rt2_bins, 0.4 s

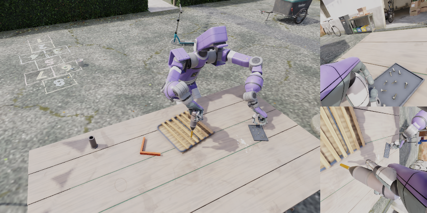R 679 -397 257, 73 -21 -65, -10 91 -40, 0, tips 70 93 79, 21 44 90, 5 40 77, -13 44 51. L 691 135 30, 22 -21 -95, -71 -70 0, 5, tips 18 -33 107, 18 -61 108, 7 -44 74, -10 -40 66. Base. Camera 1320 -912 1063, -70 31 -64, 42 91 -1

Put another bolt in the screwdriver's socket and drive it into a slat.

0 93 166 154 128 127 139 255 128 128 128 128 128 128 128 128 128 128 128 128 128 128 128 128 128 128 242 128 128 128 128 128 128 128 128 128 128 128 128 128 128 128
